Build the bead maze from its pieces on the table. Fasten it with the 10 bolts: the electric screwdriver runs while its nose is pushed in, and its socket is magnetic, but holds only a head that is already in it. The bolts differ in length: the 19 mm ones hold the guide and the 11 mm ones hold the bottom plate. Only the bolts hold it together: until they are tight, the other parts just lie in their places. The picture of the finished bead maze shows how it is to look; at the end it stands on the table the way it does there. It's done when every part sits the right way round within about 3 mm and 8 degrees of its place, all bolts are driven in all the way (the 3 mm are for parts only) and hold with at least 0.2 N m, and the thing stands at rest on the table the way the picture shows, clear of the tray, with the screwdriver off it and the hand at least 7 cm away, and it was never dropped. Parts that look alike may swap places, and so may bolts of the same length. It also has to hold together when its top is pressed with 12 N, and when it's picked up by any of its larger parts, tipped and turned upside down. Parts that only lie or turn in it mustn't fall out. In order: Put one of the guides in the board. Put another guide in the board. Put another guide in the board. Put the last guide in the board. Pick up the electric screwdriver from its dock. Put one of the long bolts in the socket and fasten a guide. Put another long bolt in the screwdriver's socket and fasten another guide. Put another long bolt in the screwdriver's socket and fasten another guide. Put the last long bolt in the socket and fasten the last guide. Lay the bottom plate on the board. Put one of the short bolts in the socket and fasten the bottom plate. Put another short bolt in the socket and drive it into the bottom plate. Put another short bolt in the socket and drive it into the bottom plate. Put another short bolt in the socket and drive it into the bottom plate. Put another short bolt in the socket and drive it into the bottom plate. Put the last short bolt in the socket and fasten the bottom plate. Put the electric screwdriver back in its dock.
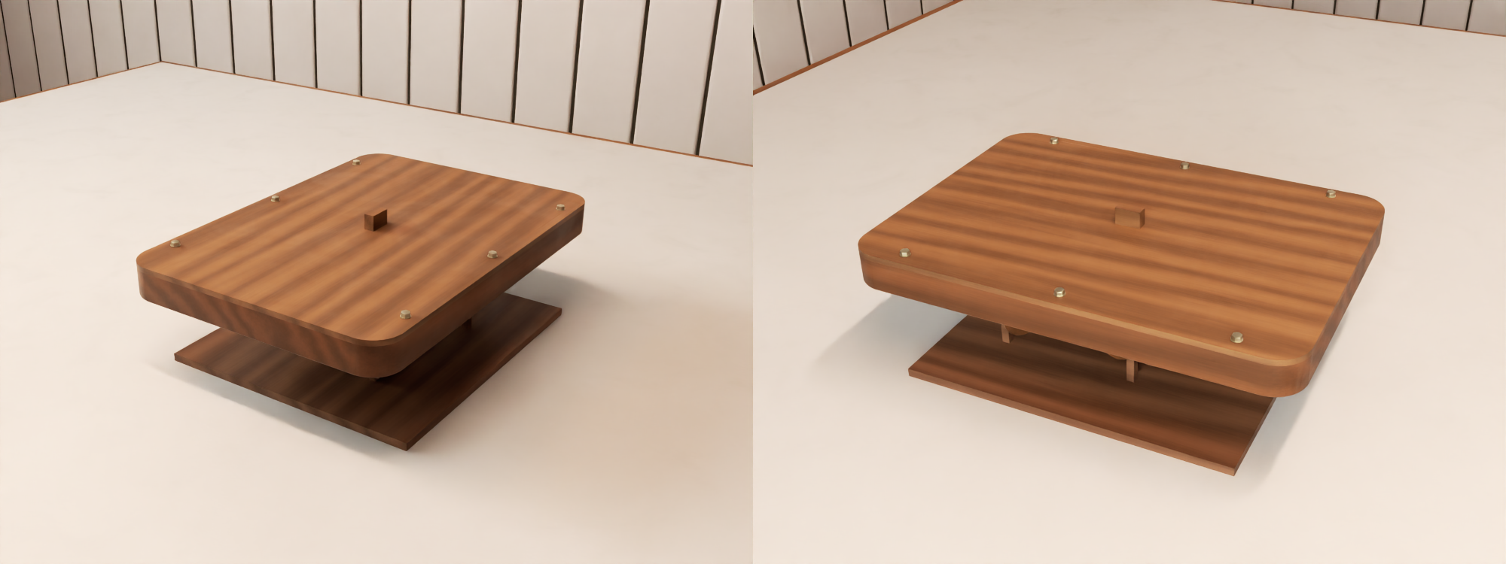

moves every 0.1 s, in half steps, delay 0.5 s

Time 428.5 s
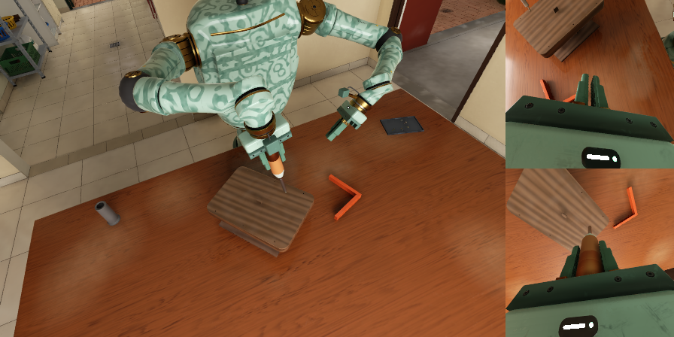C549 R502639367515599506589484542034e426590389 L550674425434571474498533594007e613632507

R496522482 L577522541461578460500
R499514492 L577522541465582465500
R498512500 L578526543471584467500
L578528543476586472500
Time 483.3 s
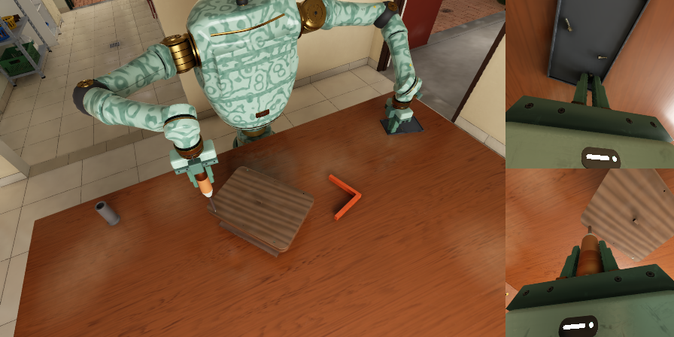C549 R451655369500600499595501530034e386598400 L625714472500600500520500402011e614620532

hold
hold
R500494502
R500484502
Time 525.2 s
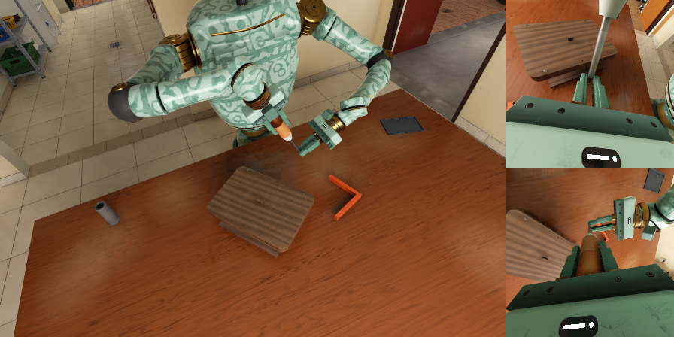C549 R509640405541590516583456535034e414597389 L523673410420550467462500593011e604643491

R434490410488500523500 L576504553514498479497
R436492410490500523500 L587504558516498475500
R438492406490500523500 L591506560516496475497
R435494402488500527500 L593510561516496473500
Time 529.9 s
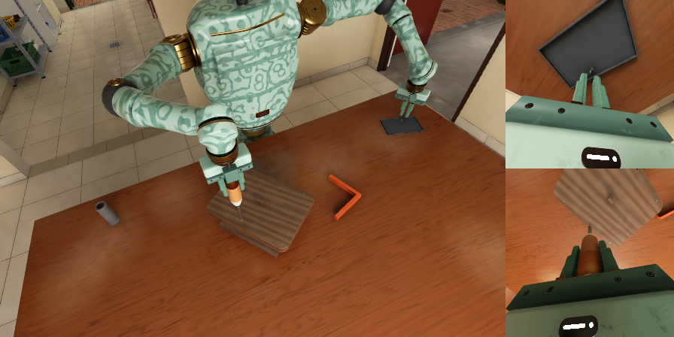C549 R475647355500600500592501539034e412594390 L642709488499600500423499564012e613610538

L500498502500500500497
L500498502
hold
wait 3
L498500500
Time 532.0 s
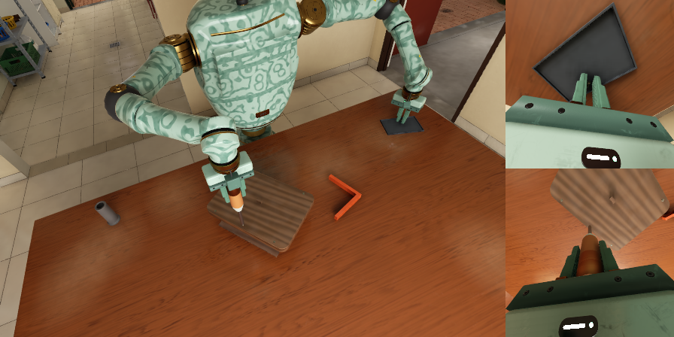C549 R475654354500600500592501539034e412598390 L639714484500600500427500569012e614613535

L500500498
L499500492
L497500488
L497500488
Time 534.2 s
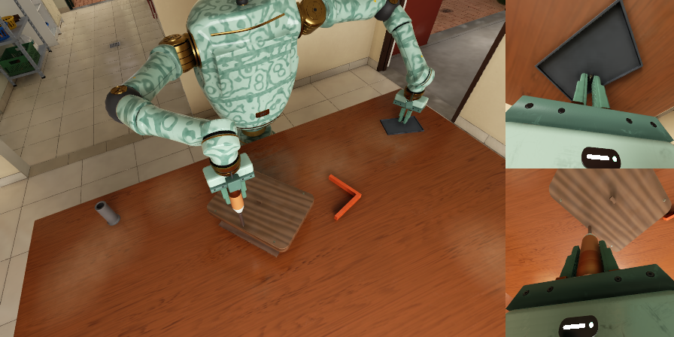C549 R475655354500600500592500539034e412599390 L641714484500600500427500569011e614614535

R498498500
R498504500
R500508500
R500508502
R500510502
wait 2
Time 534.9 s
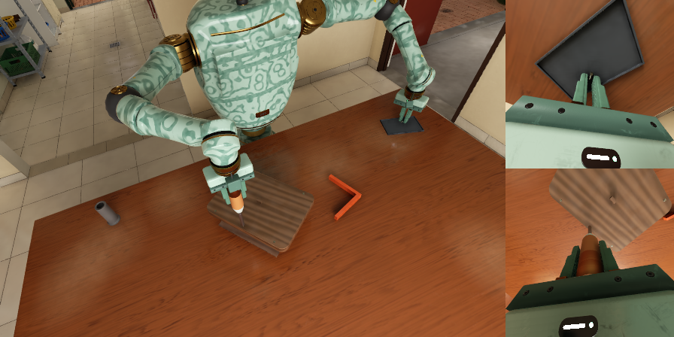C549 R475656354500600500592500539034e412599390 L642714485500600500427500569011e614614535

hold
hold
hold
hold
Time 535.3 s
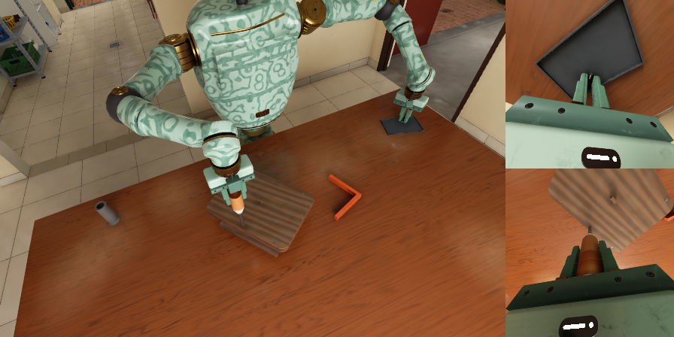C549 R475657354499600500592501539034e412599390 L642714485500600500427500569011e614614535

hold
R500506500
R500508500
hold
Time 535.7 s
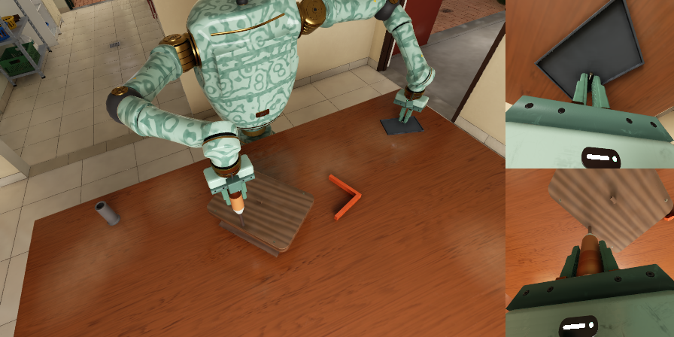C549 R475657354499600500592501539034e412600390 L642714485500600500427500569011e614614535

hold
L500498500500500500497
R498506500 L500498500500500500507
L500500500500500500497
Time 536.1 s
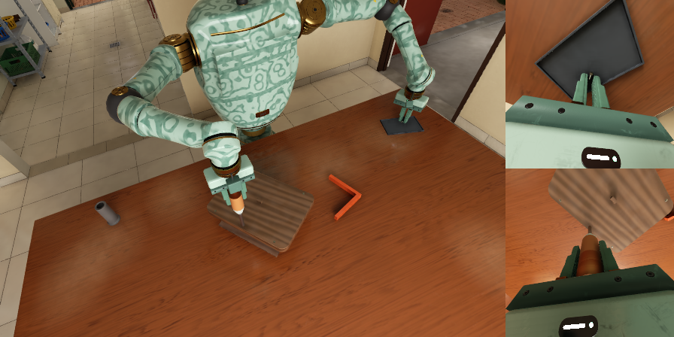C549 R475657354499600500592501539034e412600389 L642714485500600500427500569011e614614535

R498508500 L498500500500500500497
hold
hold
R500506500 L500498500
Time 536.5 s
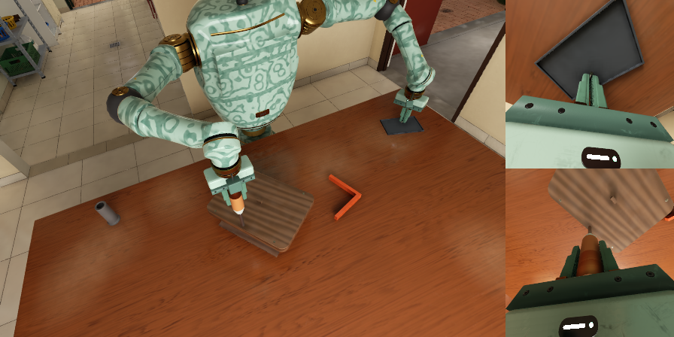C549 R475657354499600500592501539034e412600389 L642714485500600500427500569008e614614535

L500484498
R500508500 L500468496
L491452491
L475442484498502504500
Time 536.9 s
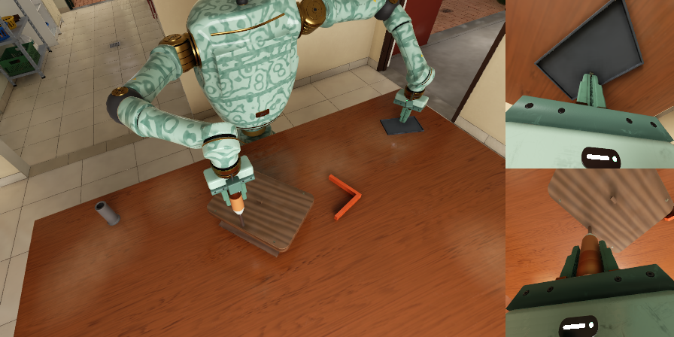C549 R475657354500600500592500539034e412600390 L641714485500600500427500569003e614614535

L449452467495508508500
L426468453495510514500
R500508500 L409478444495512516500
L405478443493512515500
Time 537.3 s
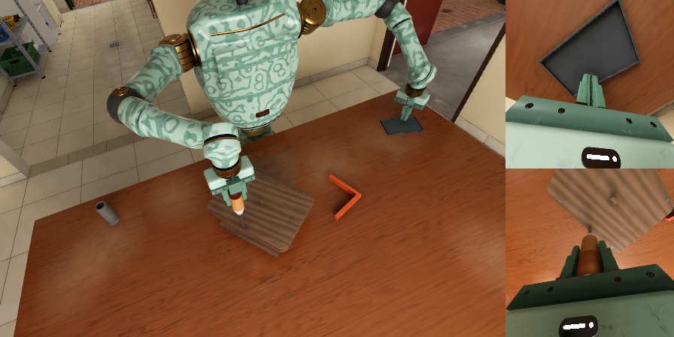C549 R475658354499600500592501539034e412600389 L641708484500600500427500569003e614611536

L403476443492512517500
L403474443490510517500
L405476439490510519500
R498508500 L405478437488512521500
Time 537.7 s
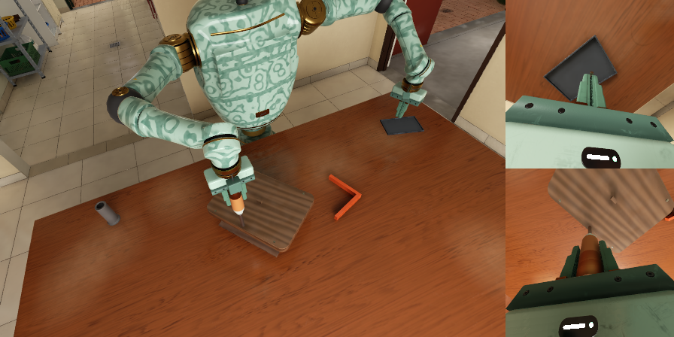C549 R475658354499600500592501539034e412600389 L630701477494600497431498572003e613608538

L405478437488512523500e507520466
L403476441488512523500
L403476441486510521500
L399478439486510523500
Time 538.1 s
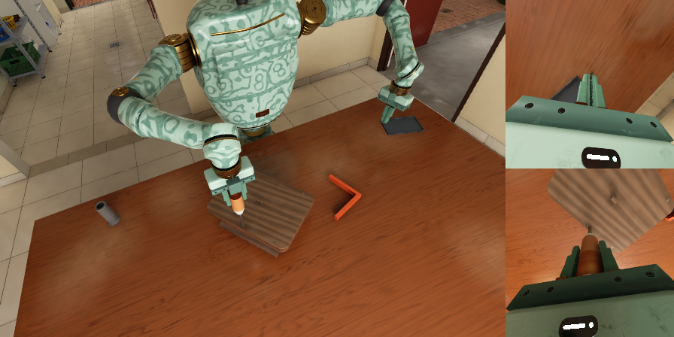C549 R475658354499600500592501539034e412600389 L610696465482598492438495578003e614611535

L401480439486510523500
R500508500 L401480439484510525500
L399484441482510524500
L401486441484508525500
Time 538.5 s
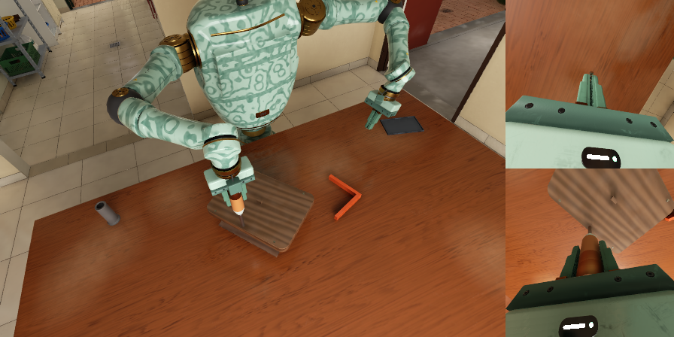C549 R475658354499600500592501540034e412600389 L587691451465592485446493584003e616616527

L403488439484508525500
L405488437482508524500
L405488437482506526500
L403488439484504527500
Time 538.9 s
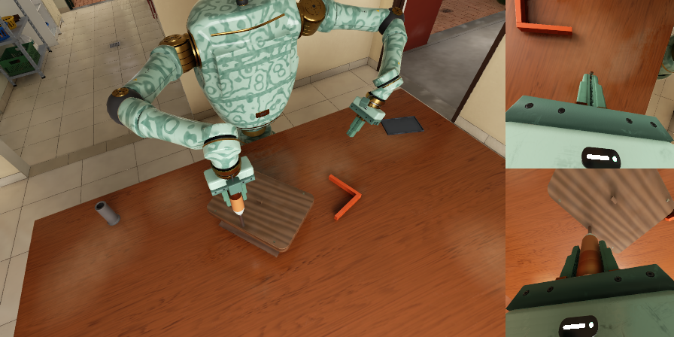C549 R475658354499600500592501539034e412600389 L569687439450584479453494588003e616622519

L407490443484502527500
L414490450484502525500
L431492460488500521500
L449498467491500515500
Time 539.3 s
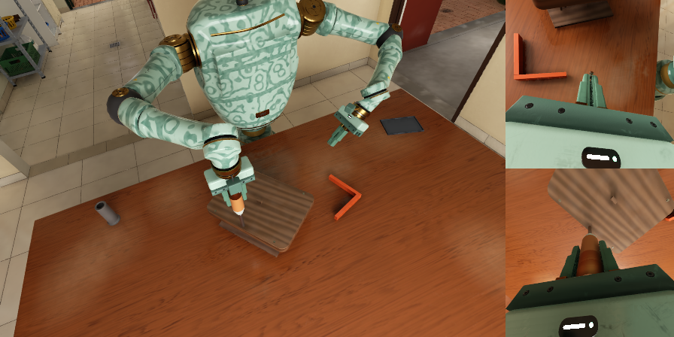C549 R475658354499600500592501539034e412600389 L546684425433569472460498591003e612634505

L474500482
L491500493498500504500
hold
hold
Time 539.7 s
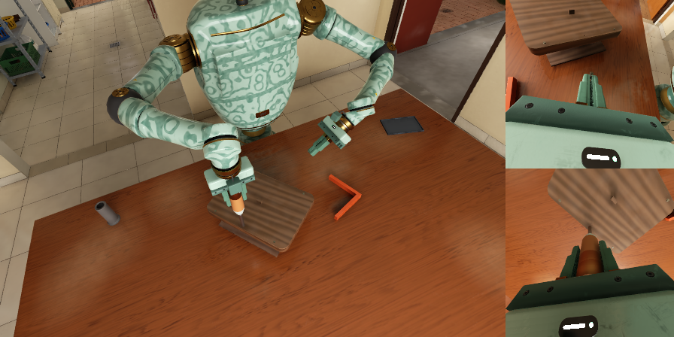C549 R475658354499600500592501539034e412600389 L528682414422554468462500592003e606644495

hold
hold
hold
R500498500
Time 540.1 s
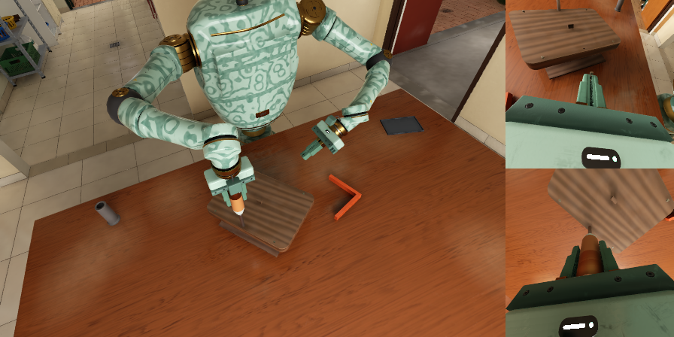C549 R475658354499600500592501539034e412600389 L525682412420550467462501592003e604646493

R502486500
R500476500
R500462500
R503444508
R510434521500500498500 L500500502
R526444545503500490500
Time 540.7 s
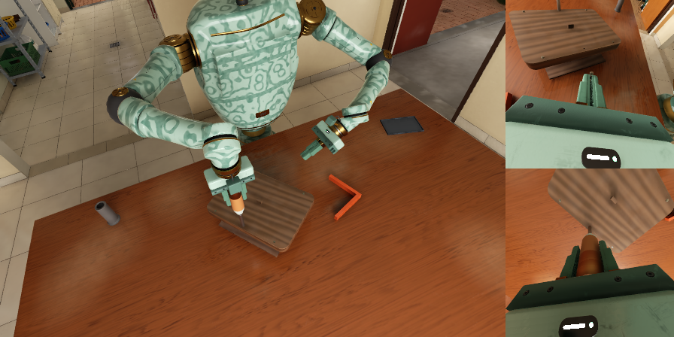C549 R475657354499600500592501539034e412600389 L525682412420550467462501592003e604646493

R542462568508500481500
R553478585510500477500
R556488589510500479500
R562494592510500479500
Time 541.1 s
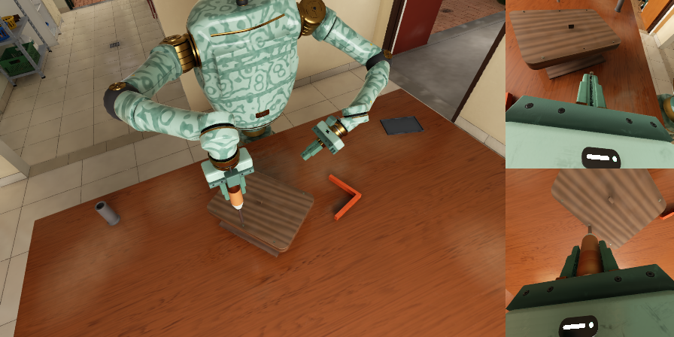C549 R476647356500600500592500539034e412594390 L525682411420550467462501592003e604646493

R564494592510500477500
R562494592510500479500
R562494592510500479500
R559494586508500479500
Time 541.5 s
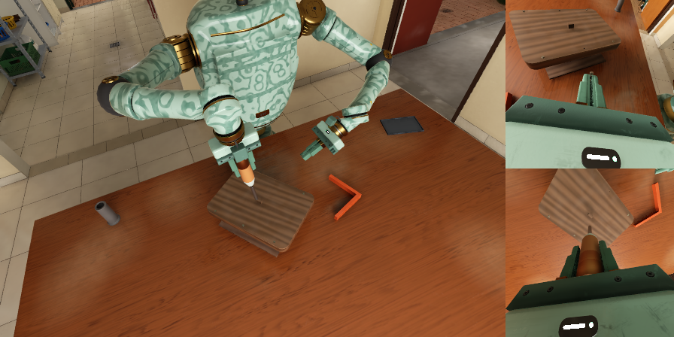C549 R484642369513599504591487539034e409593391 L525682411420550467462501592003e604646493

R551492575508500481500
R539492556507500487500
R526494541505500490500
R516496526
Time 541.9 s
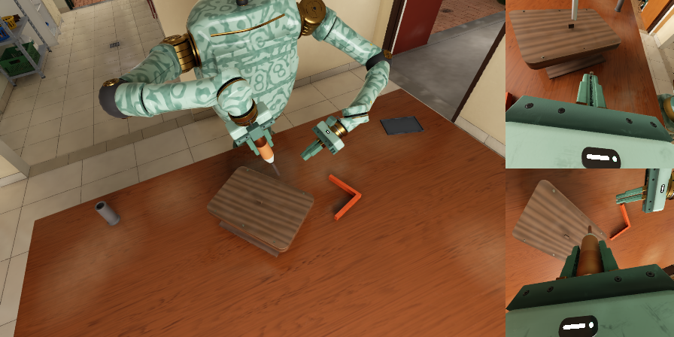C549 R497641388527596510588471537034e410594391 L525682411420550467462501592003e604646493

R508498519
R505498510
hold
hold
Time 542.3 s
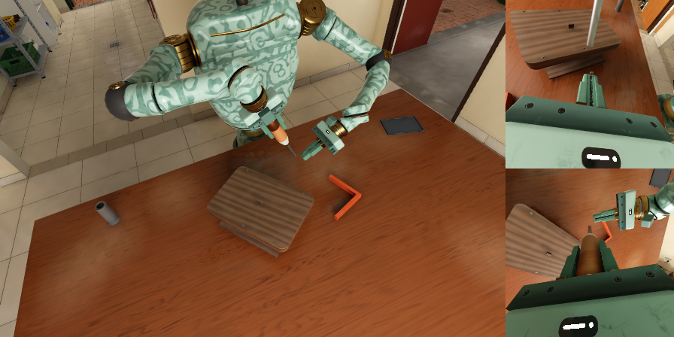C549 R507640402537592515584460536034e413596390 L525682411420550467462501592003e604646493

hold
hold
hold
hold
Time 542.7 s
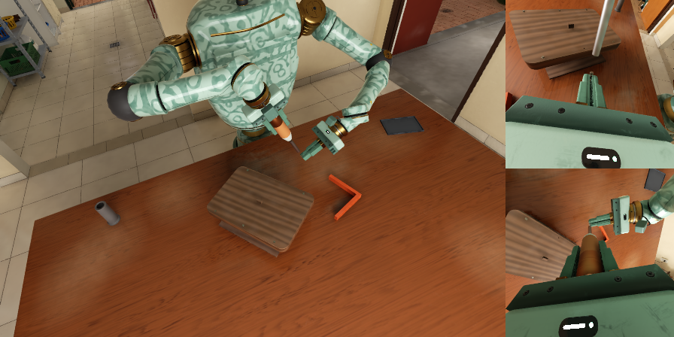C549 R509640405539591516584458535034e415596389 L525682411420550467462501592003e604646493

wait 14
L498494500
L496482498
L492476495
L492478495
L492482497
L492484497
L494486499
L496488500
